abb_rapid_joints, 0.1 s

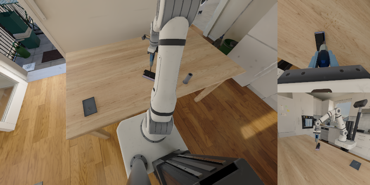R joints 22 26 103 0 52 -63, 541 -197 959, -1 0 -100, 66 -75 0, 29. Torso joints 467. Base. Camera -14 127 1483, 48 -18 -86, -35 -94 0
MoveAbsJ [22.2,25.8,102.5,-0.1,52.1,-63.4], vmax, fine, tool0;
g_MoveTo 28.8;
Set_torso [467.4];
Set_base [0.0,0.0,0.0];

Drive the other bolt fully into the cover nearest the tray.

MoveAbsJ [22.1,26.0,102.8,-0.6,51.4,-63.0], vmax, fine, tool0;
g_MoveTo 0.4;
